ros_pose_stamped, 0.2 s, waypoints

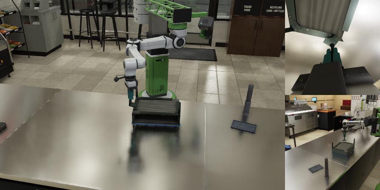R 710 -485 173, 0 0 -100, 100 1 0, 9. Base. Camera 2193 -878 965, -85 27 -45, 31 95 -1
pose: {position: {x: 0.7099, y: -0.4846, z: 0.1729}, orientation: {x: -0.703, y: -0.711, z: -0.001, w: 0.001}}
gripper: {position: 0.0092}
base: {forward: 0.0000, left: 0.0000, turn_left: 0.000}

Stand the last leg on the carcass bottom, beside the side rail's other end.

pose: {position: {x: 0.7400, y: -0.4859, z: 0.1775}, orientation: {x: -0.611, y: -0.792, z: -0.003, w: -0.002}}
gripper: {position: 0.0000}
base: {forward: -0.0002, left: -0.0001, turn_left: 0.000}
